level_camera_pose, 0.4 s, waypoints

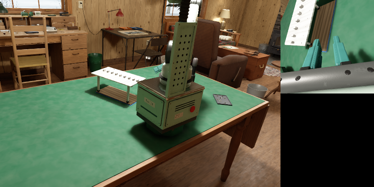R 143 471 1389, -85 51 -11, 18 49 85, 28. Camera 1392, 3 42 90, 100 -8 0
R536618597415551489518549585028

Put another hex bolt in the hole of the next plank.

R560621592428569505557554562028
